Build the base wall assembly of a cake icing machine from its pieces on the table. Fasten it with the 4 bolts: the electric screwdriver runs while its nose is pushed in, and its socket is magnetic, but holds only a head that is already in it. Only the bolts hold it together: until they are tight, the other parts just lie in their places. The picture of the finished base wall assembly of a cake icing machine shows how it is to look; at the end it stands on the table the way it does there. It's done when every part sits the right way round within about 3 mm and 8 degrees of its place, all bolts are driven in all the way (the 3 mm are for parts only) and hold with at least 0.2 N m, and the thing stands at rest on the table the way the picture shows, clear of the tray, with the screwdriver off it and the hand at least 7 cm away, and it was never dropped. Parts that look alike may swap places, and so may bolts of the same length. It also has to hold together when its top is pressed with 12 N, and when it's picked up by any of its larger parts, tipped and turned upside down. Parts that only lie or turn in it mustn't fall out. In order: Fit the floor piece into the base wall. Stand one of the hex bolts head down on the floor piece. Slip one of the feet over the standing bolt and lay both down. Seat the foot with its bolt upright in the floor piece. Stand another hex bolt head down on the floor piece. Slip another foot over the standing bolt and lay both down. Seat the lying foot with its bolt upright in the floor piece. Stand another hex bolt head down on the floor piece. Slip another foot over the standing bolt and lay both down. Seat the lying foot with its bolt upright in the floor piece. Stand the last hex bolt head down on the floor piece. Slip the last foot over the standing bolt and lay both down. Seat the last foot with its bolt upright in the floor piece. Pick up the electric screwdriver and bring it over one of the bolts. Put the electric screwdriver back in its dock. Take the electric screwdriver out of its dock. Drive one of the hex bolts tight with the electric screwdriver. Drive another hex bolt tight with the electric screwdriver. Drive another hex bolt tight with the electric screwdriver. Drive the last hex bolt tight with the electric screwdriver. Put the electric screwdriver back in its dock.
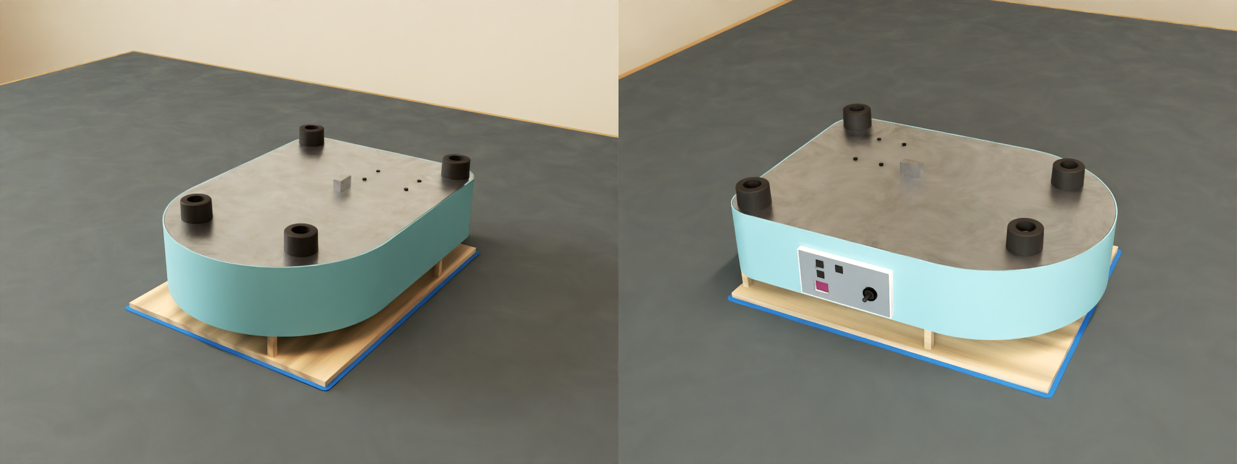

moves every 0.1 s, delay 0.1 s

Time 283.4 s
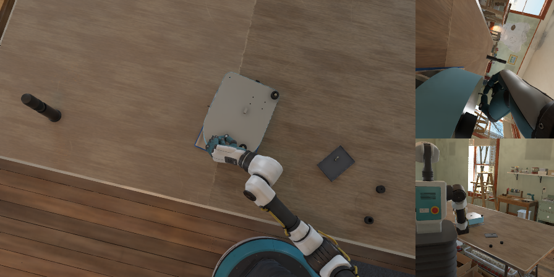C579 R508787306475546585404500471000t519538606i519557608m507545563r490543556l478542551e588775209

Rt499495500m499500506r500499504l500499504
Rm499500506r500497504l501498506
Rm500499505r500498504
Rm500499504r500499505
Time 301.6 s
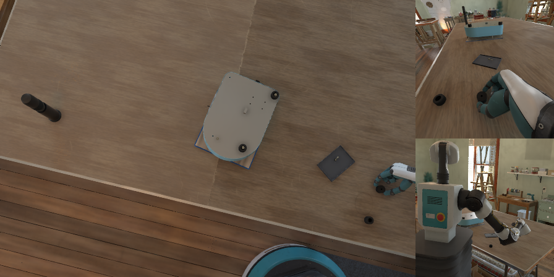C579 R652809263455576453427500569016t515525624i515569625m506544572r490540564l479539558e687761192

Rt500501501i500497501m500500502
Ri500497500m500500501
Rt500506500i500496500
Rt500506500i500495500
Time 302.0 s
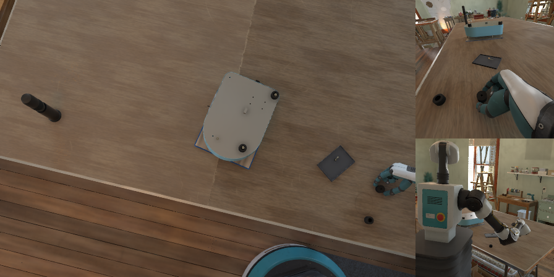C579 R652809263455576453427500569015t515525625i516568626m506544574r490540566l479539559e687761192

Rt499506500
Rt500502499i500499499
Rt500506498i501495498m500500498r500500499l500500499
Rt500508498i501493498m500500497r500500497l501500497
Rt500507498
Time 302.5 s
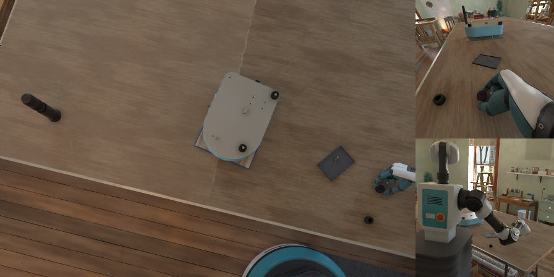C579 R652809263455576453427500569012t516528625i515567626m507544574r490540566l479539559e687761192

Rm500500497r500500497
Rm500500497r500500497l500500498
Rm500500497l500500498
R500498499m500500497r500500497l500500498
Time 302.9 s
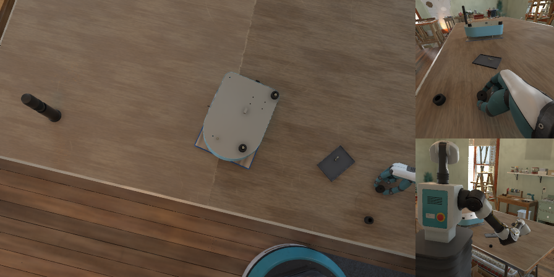C579 R652809263455576453427500569011t515529624i516566625m507544570r490540561l479539556e687761192

Rm500500497l500501498
Rm500500497r500501498
Rl500501499
Rm500501498l500501499
Rr499501499
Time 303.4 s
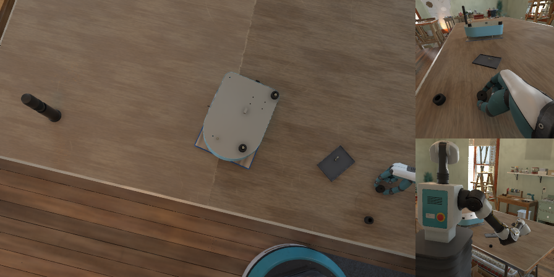C579 R652809263455576453427500569011t515529624i516566625m507544566r490540559l479540553e687761192

Rl500501499
Rr500501499
Rr500501499
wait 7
Rt501506499
hold
hold
hold
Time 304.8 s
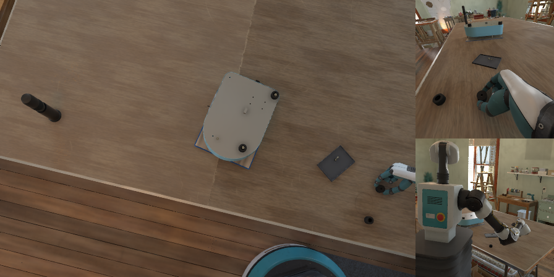C579 R652809263455576453427500569011t515529624i516566625m507545564r490542557l478541552e687761192

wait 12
R499495499
R500486499
R504476501500502500500
R515468509500508500500
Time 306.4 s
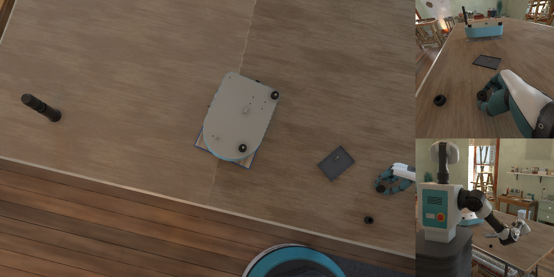C579 R652807263455576453427500569011t516529624i516566625m507545564r490542557l478541552e688760192

R524465518500514500500
R530465524500518500500
R532465527500520500500
R533464527500521500500
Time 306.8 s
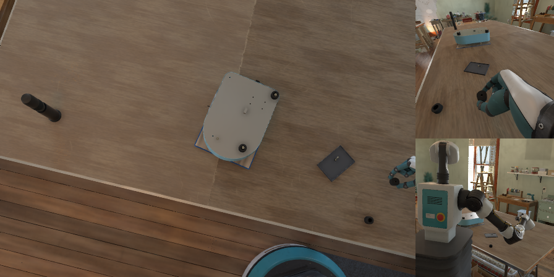C579 R660795270449576460439500579011t516529624i516566625m507545564r490542557l478541552e697755191

R533463528501521500500
R533464527501520500500
R532464527500520500500
R531466525500520500500
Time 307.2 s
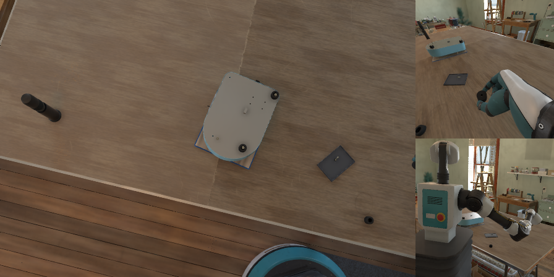C579 R674781282440576477464500593011t516529624i516566625m507545564r490542557l478541552e705746191

R527472521500518500500
R517488513501512500500
R507501506
R501505501
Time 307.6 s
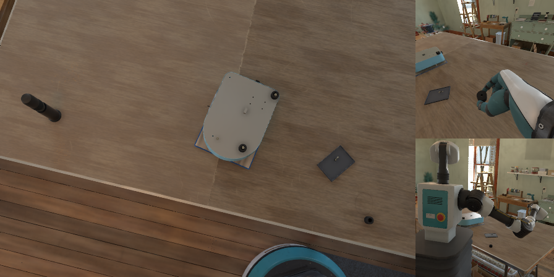C579 R684771292436576491487500599011t516529624i516566625m507545564r490542557l478541552e708741192

R500501499
hold
R499498498500501500500
R499498498
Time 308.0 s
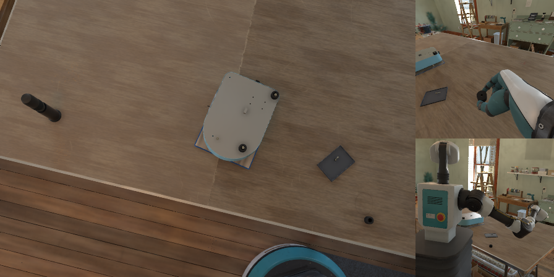C579 R685773292436576492488500599011t516529624i516566625m507545564r490542557l478541552e708742192

hold
hold
B501502502
B505508509
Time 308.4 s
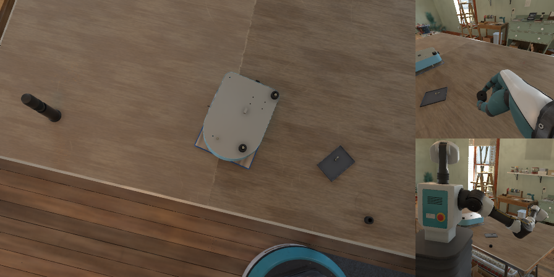C579 R685773292436576493489500599011t516529624i516566625m507545564r490542557l478541552e708742192

B511518520
B516528531
B521537541
B525545550
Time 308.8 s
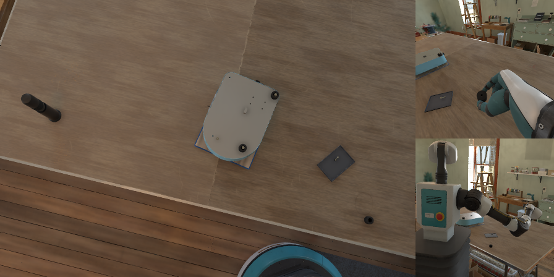C579 R669773298436576489483500599011t516529624i516566625m507545564r490542557l478541552e697742199

B529552557
B531556561
R499498499500500499500 B531557563
B531559564
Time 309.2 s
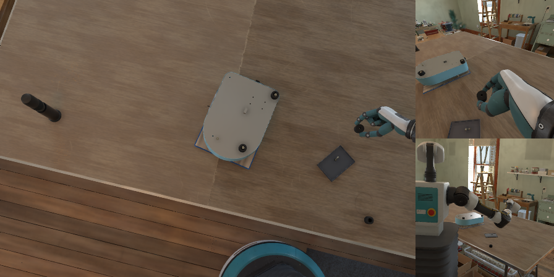C579 R615773310439576479467500594011t516529624i516566625m507545564r490542557l478541552e660742217

B530557562
B528553558
B526547552
B523540545
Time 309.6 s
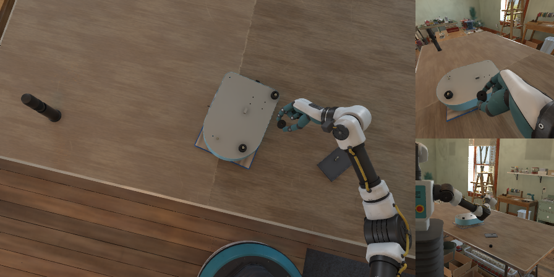C579 R554773312444577468450500587011t516529624i516566625m507545564r490542557l478541552e616742229

B518531535
B512522525
B506511513
hold
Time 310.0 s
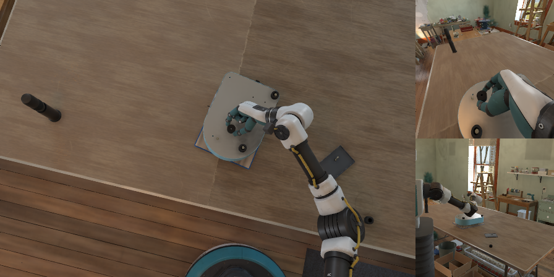C579 R518773309448577462441501581011t516529624i516566625m507545564r490542557l478541552e589742233

hold
hold
hold
hold
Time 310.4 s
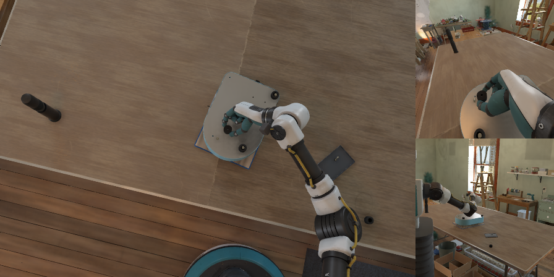C579 R517773309448576461440500580011t516529624i516566625m507545564r490542557l478541552e587742233

hold
hold
hold
hold
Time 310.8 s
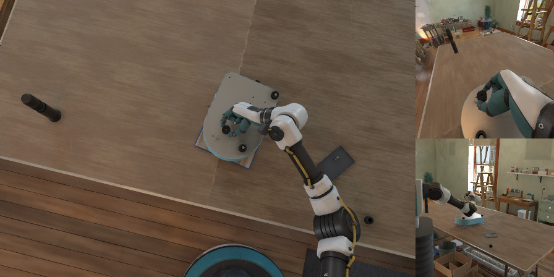C579 R516773308448577461440500580011t516529624i516566625m507545564r490542557l478541552e586742233

hold
hold
hold
R499504498
R498512497
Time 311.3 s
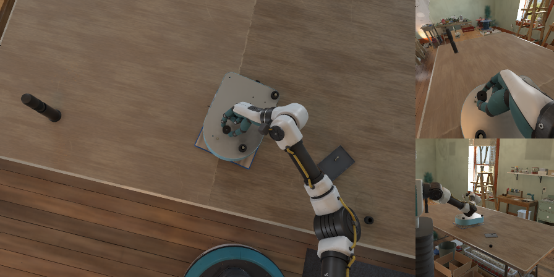C579 R516773308448577461440500580011t516529624i516566625m507545564r490542557l478541552e586742233

R498517497
R498516499
R499511499
R499504499
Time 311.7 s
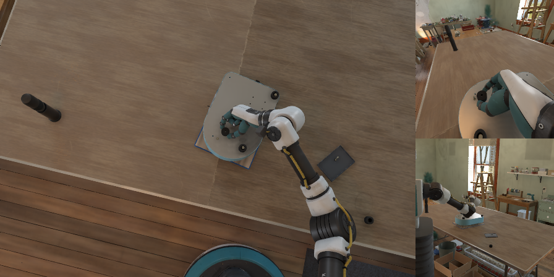C579 R516780308448576461440500580011t516529624i516566625m507545564r490542557l478541552e584744232

R500499498500500500500
hold
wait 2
R500498499
hold
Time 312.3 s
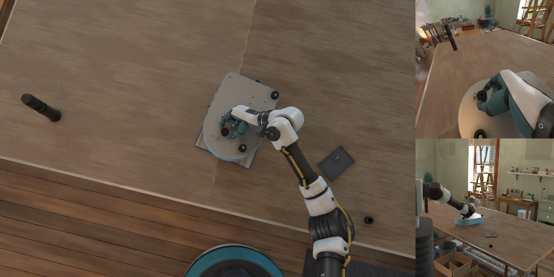C579 R515781308448576461440500580011t516529624i516566625m507545564r490542557l478541552e584745232

hold
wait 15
R498498496
R492498493
R487499490
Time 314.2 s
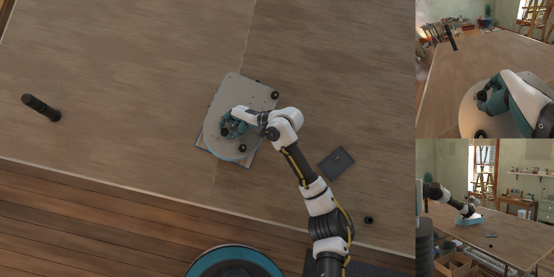C579 R515781308448576461440500580011t516529624i516566625m507545564r490542557l478541552e583745232

R486500488
R489502490
R494505494
R498505497500500501500
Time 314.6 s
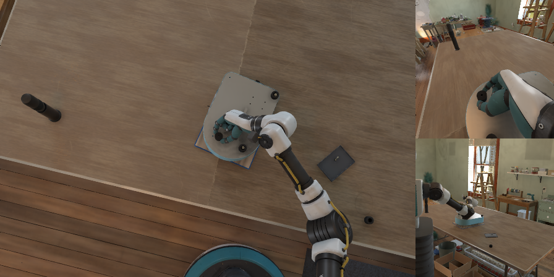C579 R510782304448576461440500580011t516529624i516566625m507545564r490542557l478541552e583748230

hold
hold
R500498499
hold
hold
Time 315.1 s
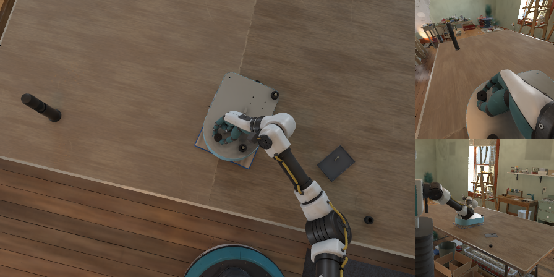C579 R510784304448576461440500580011t516529624i516566625m507545564r490542557l478541552e583749230

hold
R500499498
R500500498
hold
R500499499
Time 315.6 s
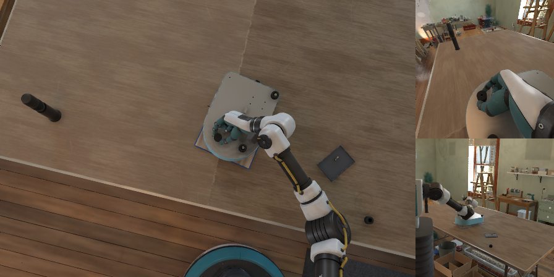C579 R510784304448576461440500580011t516529624i516566625m507545564r490542557l478541552e582749230

R500499499
hold
hold
R500499499
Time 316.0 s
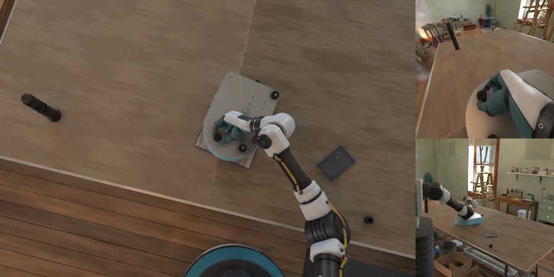C579 R510785304448576461440500580011t516529624i516566625m507545564r490542557l478541552e582749230

R500500499
R500501498
R500502498
R500503498
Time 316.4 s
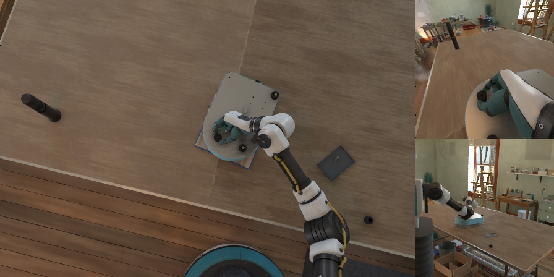C579 R510786304448576461440500580011t516529624i516566625m507545564r490542557l478541552e582749230

R500502499
R500501498
R500500498
R500500498
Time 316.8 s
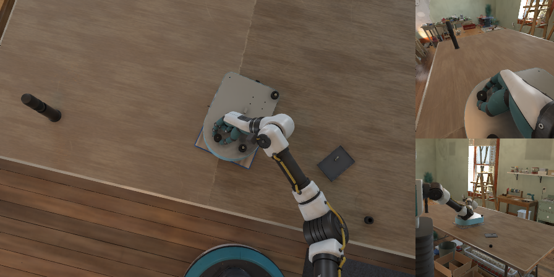C579 R510787305448576461440500580011t516529624i516566625m507545564r490542557l478541552e581750230

R500500499
R500500499
R500498498
hold
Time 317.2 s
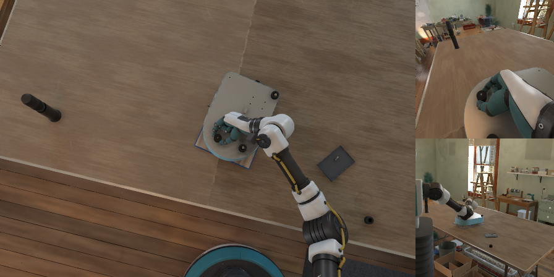C579 R510787304448576461440500580011t516529624i516566625m507545564r490542557l478541552e581750230

Ri500493498
hold
hold
R500498499
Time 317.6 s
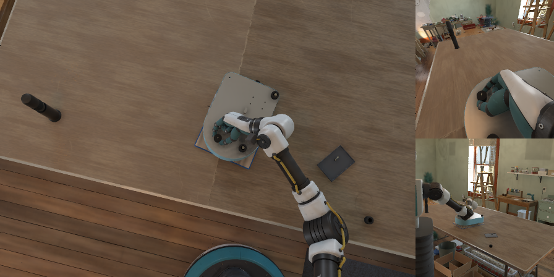C579 R510787304448576461440500580011t516528625i515565625m507545564r490542557l478541552e581750229

hold
Rt499507498
hold
hold
hold
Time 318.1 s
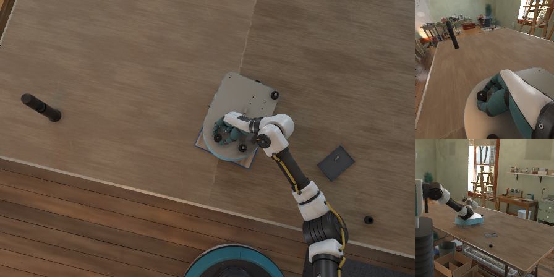C579 R510787305448576461440500580011t516528624i515565625m507545564r490542557l478541552e581750230

Rt500506499
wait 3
R500498498
R500496498
R498495497500500499500
R493495494501500498500t499507498
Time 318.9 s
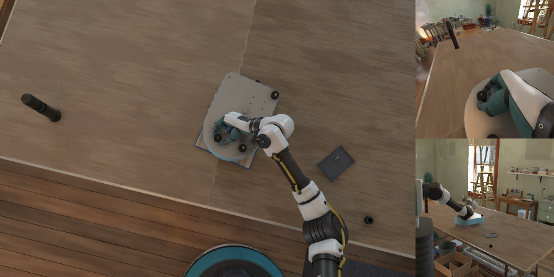C579 R510787304448576461440500580012t516528625i515565625m507545564r490542557l478541552e581750230

R489496490
R487497488502500498500t500507498
R487497489502500498500
R487497489502500497500
